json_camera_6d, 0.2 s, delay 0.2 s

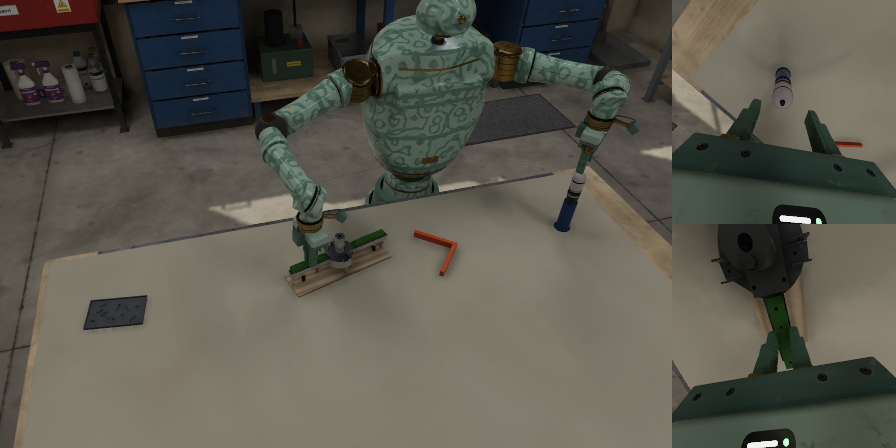R -68 95 1517, -2 76 66, 51 57 -64, 17. L 694 -171 1571, 0 75 66, -57 54 -61, 62. Base. Camera 1159, 0 -75 -66
{"right": {"position": [-0.068, 0.095, 1.517], "rotation": [0.859, -0.324, 0.396, 0.511, 0.569, -0.644], "gripper": 0.017}, "left": {"position": [0.694, -0.171, 1.571], "rotation": [0.820, 0.380, -0.428, -0.573, 0.543, -0.614], "gripper": 0.062}, "base": [0.000, 0.000, 0.000]}

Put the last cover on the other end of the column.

{"right": {"position": [-0.066, 0.094, 1.519], "rotation": [0.859, -0.324, 0.396, 0.511, 0.570, -0.643], "gripper": 0.000}, "left": {"position": [0.694, -0.171, 1.571], "rotation": [0.820, 0.381, -0.428, -0.573, 0.543, -0.614], "gripper": 0.062}, "base": [0.000, 0.000, 0.000]}
